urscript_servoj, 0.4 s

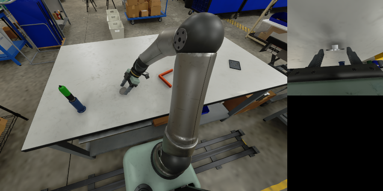R joints 21 23 25 115 37 55 59, 468 141 29, -9 63 -77, -99 -15 -1, 66. Torso joints 305. Base. Camera 5 131 548, 58 -15 -80, -25 -97 0
servoj([0.3604, 0.3990, 0.4319, 2.0092, 0.6512, 0.9620, 1.0275])
rq_move(102)
set_torso([0.305])
set_base([0.000, 0.000, 0.0000])

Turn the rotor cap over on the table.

servoj([0.3686, 0.4252, 0.4395, 2.0220, 0.6806, 0.9461, 0.9954])
